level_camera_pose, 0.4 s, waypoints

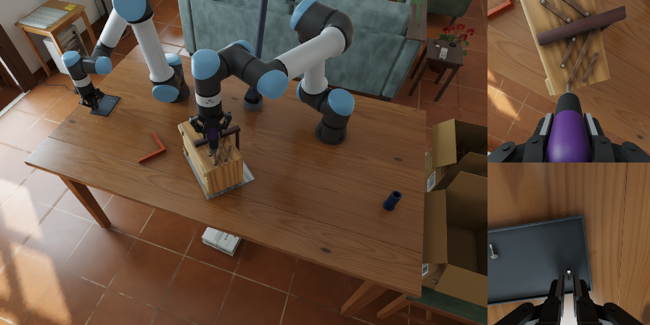R -753 1134 1214, 0 100 0, -39 0 -92, 10. L -101 802 728, 0 100 0, 98 0 18, 35. Camera 1169, 0 80 60, 100 0 0
R312784553500600500461500408010 L475700432500600500598500518035

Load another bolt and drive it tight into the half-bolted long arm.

R312786553500600500461500408010 L475700432500600500598500518026
